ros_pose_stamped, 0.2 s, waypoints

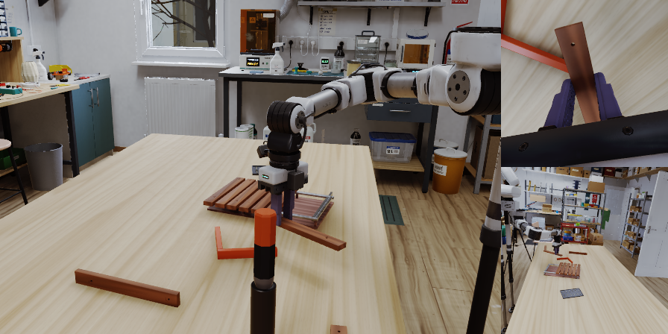R 611 -6 85, 0 0 -100, -60 -80 0, 26. Base. Camera 533 957 494, 15 -94 -29, -99 -16 1
pose: {position: {x: 0.6113, y: -0.0061, z: 0.0852}, orientation: {x: -0.948, y: 0.317, z: 0.001, w: 0.001}}
gripper: {position: 0.0255}
base: {forward: 0.0000, left: 0.0000, turn_left: 0.000}

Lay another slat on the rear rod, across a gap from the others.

pose: {position: {x: 0.6055, y: -0.0472, z: 0.0842}, orientation: {x: -0.919, y: 0.395, z: 0.001, w: 0.002}}
gripper: {position: 0.0003}
base: {forward: 0.0000, left: 0.0001, turn_left: 0.000}
